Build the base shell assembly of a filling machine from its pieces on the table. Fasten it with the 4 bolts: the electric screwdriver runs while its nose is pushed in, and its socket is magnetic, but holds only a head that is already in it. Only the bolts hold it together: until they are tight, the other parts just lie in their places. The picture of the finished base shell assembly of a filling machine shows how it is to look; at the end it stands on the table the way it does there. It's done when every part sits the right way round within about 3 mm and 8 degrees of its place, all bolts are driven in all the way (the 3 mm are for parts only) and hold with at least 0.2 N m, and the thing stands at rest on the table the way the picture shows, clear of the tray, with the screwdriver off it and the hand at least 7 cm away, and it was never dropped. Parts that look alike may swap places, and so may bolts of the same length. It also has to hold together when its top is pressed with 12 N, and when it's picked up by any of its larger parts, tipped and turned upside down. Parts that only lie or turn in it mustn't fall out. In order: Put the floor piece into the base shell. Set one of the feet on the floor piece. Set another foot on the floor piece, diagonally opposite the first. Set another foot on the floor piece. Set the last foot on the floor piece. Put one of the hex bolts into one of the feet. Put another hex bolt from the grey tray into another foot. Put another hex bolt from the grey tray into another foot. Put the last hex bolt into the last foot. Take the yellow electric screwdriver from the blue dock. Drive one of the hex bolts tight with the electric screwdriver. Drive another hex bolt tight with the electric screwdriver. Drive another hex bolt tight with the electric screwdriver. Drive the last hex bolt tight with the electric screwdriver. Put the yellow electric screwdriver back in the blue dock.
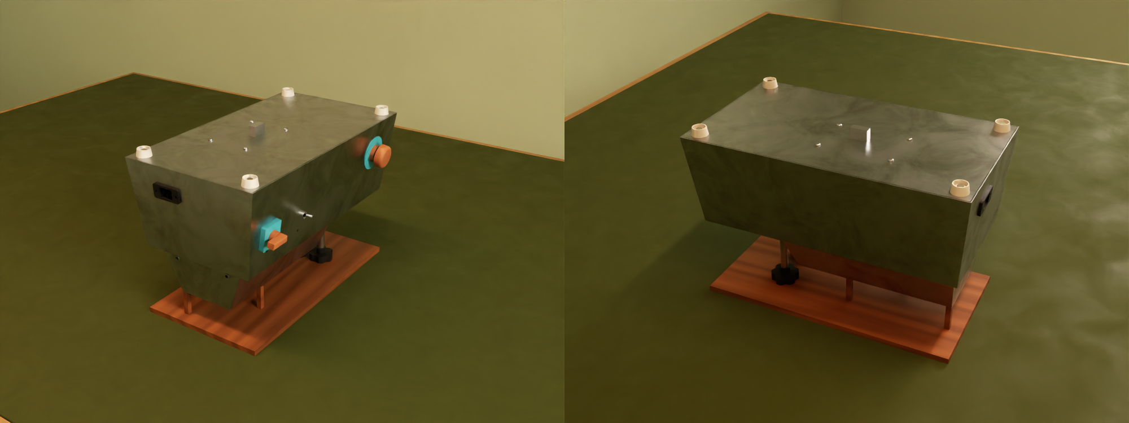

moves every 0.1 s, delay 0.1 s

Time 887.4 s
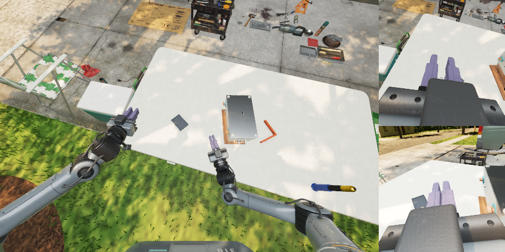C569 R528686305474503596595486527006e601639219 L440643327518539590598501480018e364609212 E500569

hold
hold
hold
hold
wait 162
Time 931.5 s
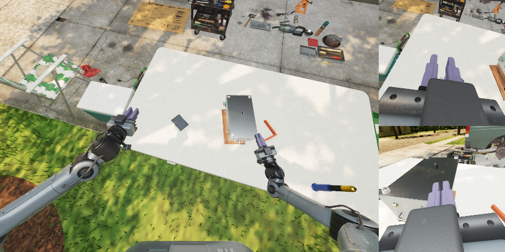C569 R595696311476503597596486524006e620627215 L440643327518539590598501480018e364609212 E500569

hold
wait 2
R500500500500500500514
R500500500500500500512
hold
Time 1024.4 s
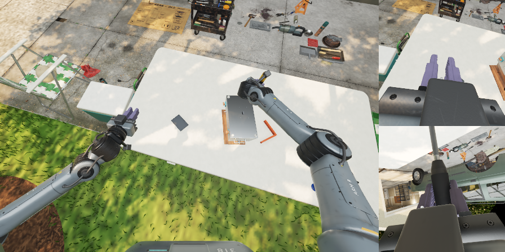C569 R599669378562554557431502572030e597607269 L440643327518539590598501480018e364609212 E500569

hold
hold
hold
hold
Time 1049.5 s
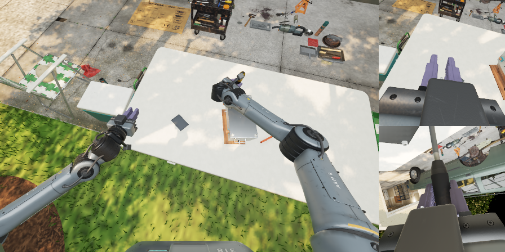C569 R566665375561550562431494572030e585608274 L440644327518539590598501480018e364609212 E500569

hold
R500502500
hold
hold
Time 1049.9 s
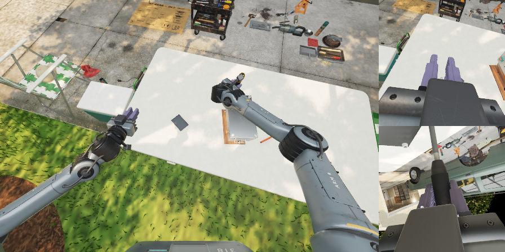C569 R566666375560550562431493572030e585608274 L440644327518539590598501480018e364609212 E500569

hold
hold
hold
hold
hold
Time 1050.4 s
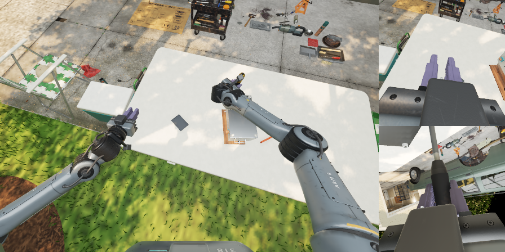C569 R566666375561550562431493572030e584608274 L440644327518539590598501480018e364609212 E500569

hold
R500500499
hold
R500500499
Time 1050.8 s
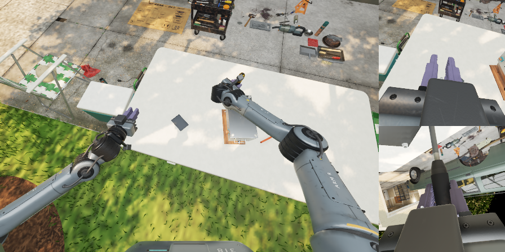C569 R566666375560550562431493572030e585608274 L440644327518539590598501480018e364609212 E500569

R499500499
R499501499
hold
R500502499
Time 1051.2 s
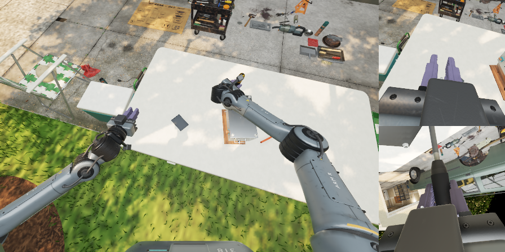C569 R566666374561549562431493572030e585608274 L440643327518539590598501480018e364609212 E500569

hold
hold
R501501498
hold
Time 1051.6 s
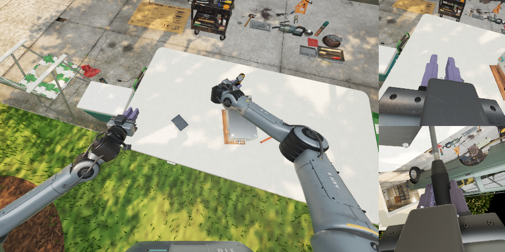C569 R566666374561549563431493572030e585608274 L440644327518539590598501480018e364609212 E500569

R501502498
hold
R501502498
R502502496501500501500
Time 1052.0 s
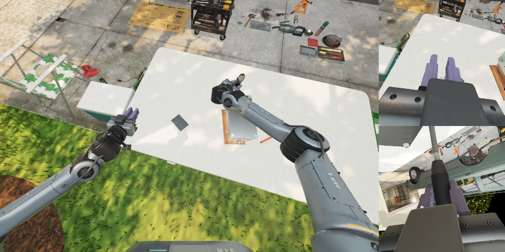C569 R566666374560549563431493572030e586608274 L440644327518539590598501480018e364609212 E500569

R502502494502500502500
R502502494503500501500
R501502495504500501500
R502502496503500501500
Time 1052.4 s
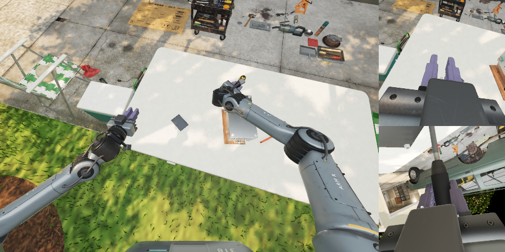C569 R566667372560548565431489572030e588608273 L440644327518539590598501480018e364609212 E500569

R501502498502500501500
R501502499501500501500
hold
R500501500500500500500
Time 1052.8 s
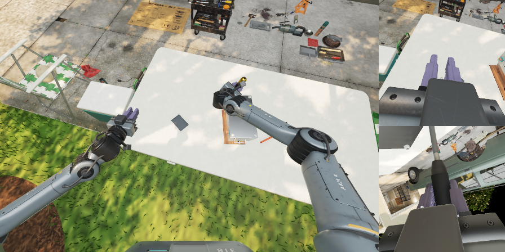C569 R567667371559546566431485571030e590608272 L440644327518539590598501480018e364609212 E500569

hold
hold
hold
hold
hold
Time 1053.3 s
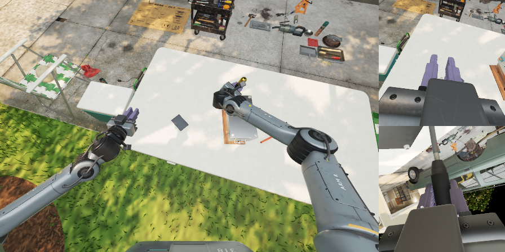C569 R567667371559546567431485571030e590608272 L440644327518539590598501480018e364609212 E500569

hold
hold
hold
hold
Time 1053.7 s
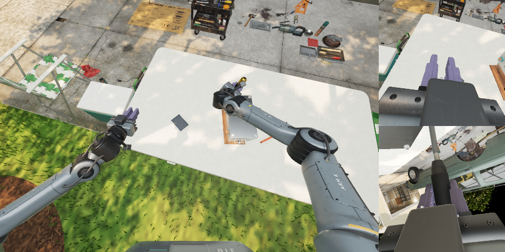C569 R567667371559546567431485571030e590608272 L440644327518539590598501480018e364609212 E500569

hold
hold
hold
hold
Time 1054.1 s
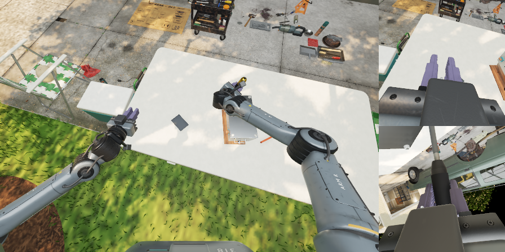C569 R567667371559546567431485571030e590608272 L440644327518539590598501480018e364609212 E500569

hold
hold
hold
hold
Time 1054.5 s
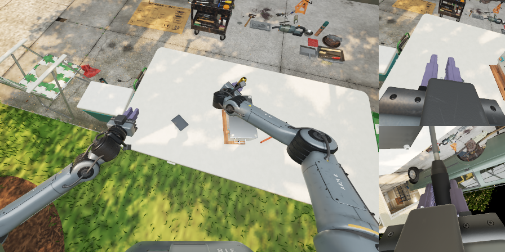C569 R567667371559546567431485571030e590608272 L440644327518539590598501480018e364609212 E500569

hold
hold
hold
hold
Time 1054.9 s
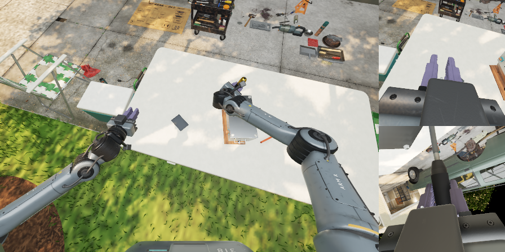C569 R567667371559546567431485571030e590607272 L440644327518539590598501480018e364609212 E500569

hold
hold
hold
hold
hold
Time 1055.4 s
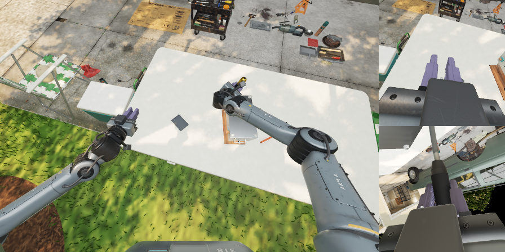C569 R567667371559546567431485571030e590607272 L440644327518539590598501480018e364609212 E500569

hold
hold
hold
hold
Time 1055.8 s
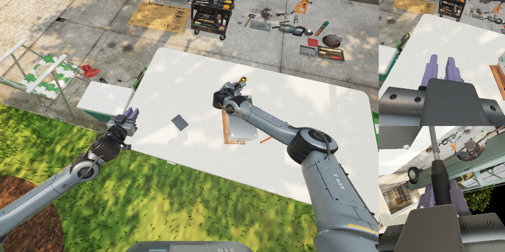C569 R567667371559546567431484571030e590607272 L440644327518539590598501480018e364609212 E500569

hold
hold
hold
hold
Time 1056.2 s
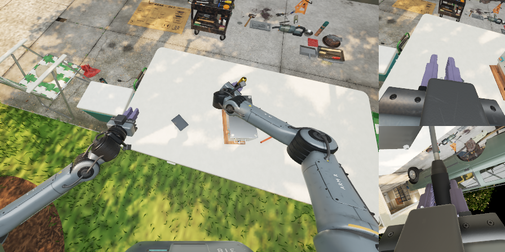C569 R567667371559546567431484571030e590607272 L440644327518539590598501480018e364609212 E500569

hold
hold
hold
hold
hold
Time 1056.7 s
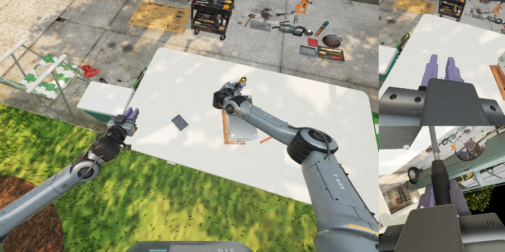C569 R567667371559546567431484571030e590607272 L440644327518539590598501480018e364609212 E500569

hold
hold
R501496500
R501491500
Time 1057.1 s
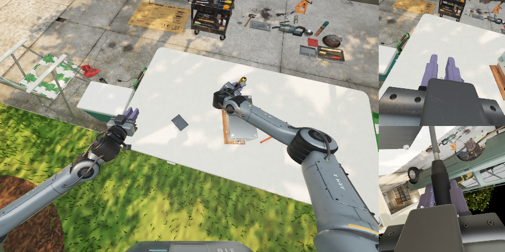C569 R567667371559546567431484571030e590607272 L440644327518539590598501480018e364609212 E500569

R501487504497500499500
R501486509494500498500
R500491512492500498500
R500496512492500497500
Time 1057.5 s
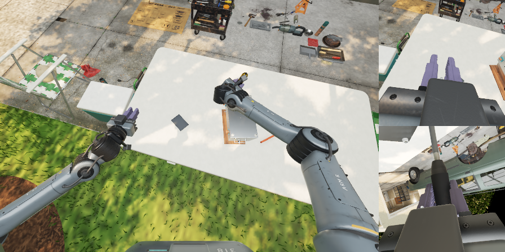C569 R567662373560549563431491572030e590607273 L440643327518539590598501480018e364609212 E500569

R500499511493500497500
R500499510493500498500
R500499506
hold
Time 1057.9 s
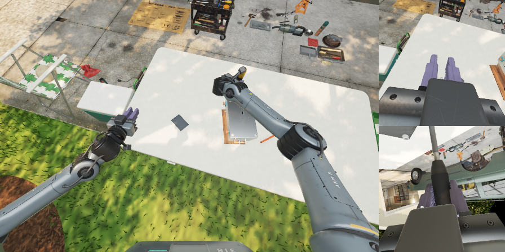C569 R567662378561554557431502572030e583607275 L440643327518539590598501480018e364609212 E500569

hold
hold
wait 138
R498499501500500499500
R493501500500500496500
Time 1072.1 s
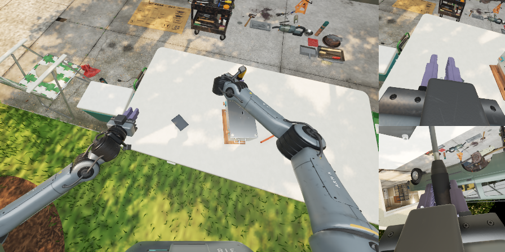C569 R567662378561554558431501572030e582607276 L440644327518539590598501480018e364609212 E500569

R488503499501500494500
R486506498502500494500
R488508498501500494500
R494508499
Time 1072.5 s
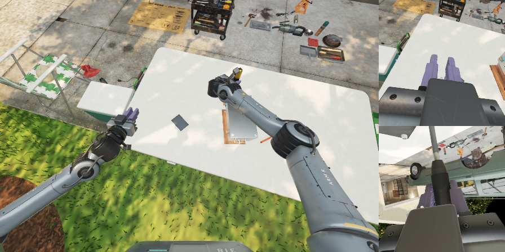C569 R564663378565550558431505572030e577607277 L440644327518539590598501480018e364609212 E500569

R498506500
R500503501
hold
hold
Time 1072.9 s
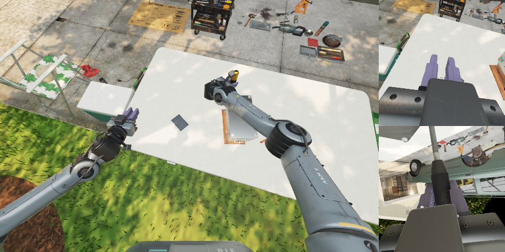C569 R561666377567547558431507572030e573607278 L440644327518539590598501480018e364609212 E500569

hold
hold
hold
hold
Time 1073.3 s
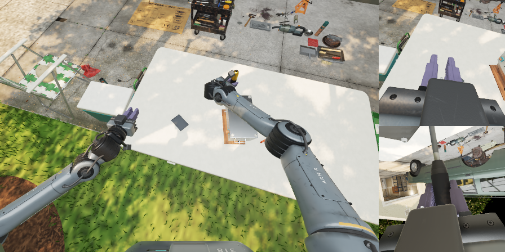C569 R561666377566547558431507572030e573607278 L440644327518539590598501480018e364609212 E500569

hold
hold
hold
hold
R501499500
